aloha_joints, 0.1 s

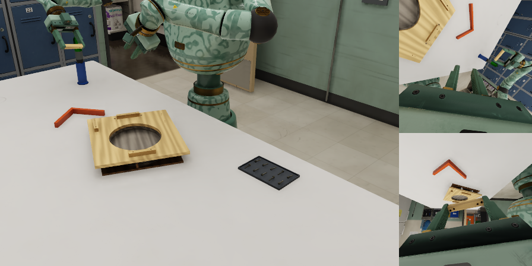R joints 38 55 -33 93 133 -96 -57, 455 -258 985, -1 72 -70, -96 -20 -19, 76. L joints 61 51 -62 115 115 -72 -99, 417 92 1033, 1 -70 -71, 14 -71 69, 28. Torso joints 379. Base. Camera 1091 1198 1402, -58 -67 -46, -76 66 0
[1.064, 0.884, -1.089, 2.014, 2.014, -1.254, -1.721, 0.25, 0.666, 0.952, -0.568, 1.629, 2.317, -1.682, -0.988, 0.69, 0.379, 0.000, 0.000, 0.000]

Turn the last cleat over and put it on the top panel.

[0.981, 0.930, -1.029, 2.015, 2.098, -1.156, -1.791, 0.25, 0.619, 0.908, -0.559, 1.674, 2.347, -1.580, -0.923, 0.60, 0.379, 0.000, 0.000, 0.000]
